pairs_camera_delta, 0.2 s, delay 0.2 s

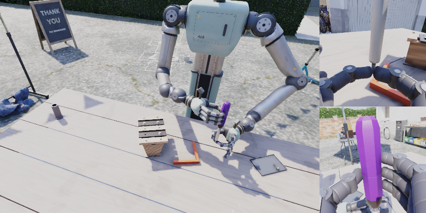R 271 40 820, 75 41 -52, -66 44 -61, 22, tips 0 -21 145, 23 18 146, 0 18 146, -23 18 146. L 272 172 914, -85 31 -43, -53 -53 66, 0, tips 0 10 130, 23 -78 145, 0 -8 131, -23 -78 145. Base. Camera 807, 3 -79 -61

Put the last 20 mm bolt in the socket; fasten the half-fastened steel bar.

R: position x=+0 y=-1 z=+0 rotation rx=+0.1 ry=+0.0 rz=+0.0 grip=-15 thumb thumb_x=+0 thumb_y=+31 thumb_z=-15 index index_x=+0 index_y=-17 index_z=-6 middle middle_x=+0 middle_y=-18 middle_z=-7 ring ring_x=+0 ring_y=-18 ring_z=-7 | L: position x=+0 y=+0 z=+0 rotation rx=+0.0 ry=+0.0 rz=+0.1 grip=+16 thumb thumb_x=+0 thumb_y=+7 thumb_z=+0 index index_x=+0 index_y=-15 index_z=-9 middle middle_x=+0 middle_y=-8 middle_z=+0 ring ring_x=+0 ring_y=-17 ring_z=-10 | base forward=+0 left=+0 turn_left=+0.0
